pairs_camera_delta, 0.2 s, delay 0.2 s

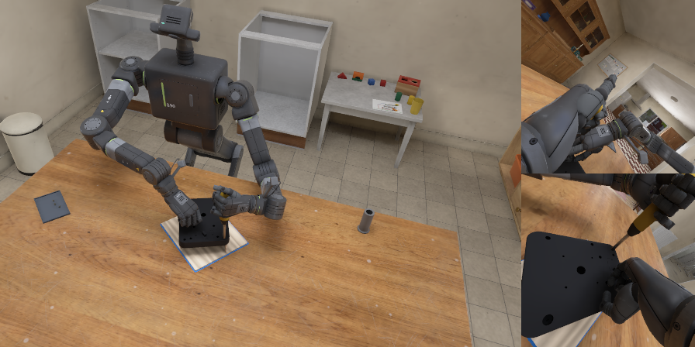R -250 172 1372, -5 77 64, 86 36 -36, 4, tips 18 33 106, 18 61 108, 6 44 74, -10 40 66, -21 39 59. L -163 51 1240, -86 -44 24, 42 -39 82, 0, tips 69 -93 79, 22 -34 68, 5 -29 60, -11 -25 56, -29 -43 71. Base. Camera 1126, 7 -76 -65

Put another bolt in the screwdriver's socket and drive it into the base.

R: position x=+0 y=+0 z=+0 rotation rx=-0.1 ry=+0.1 rz=+0.0 grip=-1 thumb thumb_x=+0 thumb_y=+0 thumb_z=+0 index index_x=+0 index_y=+0 index_z=+0 middle middle_x=+0 middle_y=+0 middle_z=+0 ring ring_x=+0 ring_y=+0 ring_z=-1 little little_x=+0 little_y=+0 little_z=+0 | L: position x=-1 y=+1 z=+1 rotation rx=-0.2 ry=+0.2 rz=-0.2 grip=+1 thumb thumb_x=-5 thumb_y=-3 thumb_z=+0 index index_x=+0 index_y=-1 index_z=-5 middle middle_x=+0 middle_y=-3 middle_z=-3 ring ring_x=+0 ring_y=-3 ring_z=-5 little little_x=+0 little_y=+1 little_z=-1 | base forward=+0 left=+0 turn_left=+0.0
